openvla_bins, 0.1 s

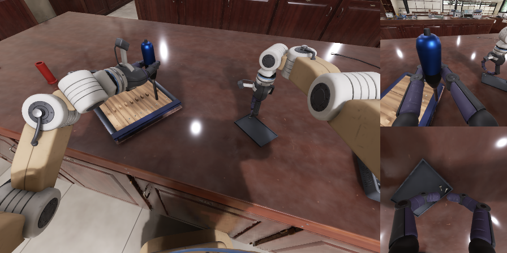R 256 -62 701, -1 64 77, 24 -74 63, 12, tips 0 -15 130, 0 14 130. L -98 -187 511, 49 -50 71, 87 34 -36, 13, tips 0 -9 150, 0 -38 157. Base. Head -8 50. Camera 538, 0 -64 -77

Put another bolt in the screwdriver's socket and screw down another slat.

128 131 131 128 129 128 25 128 128 128 128 128 128 128 128 128 128 128 128 1 128 128 128 128 128 128 128 128 128 128 128
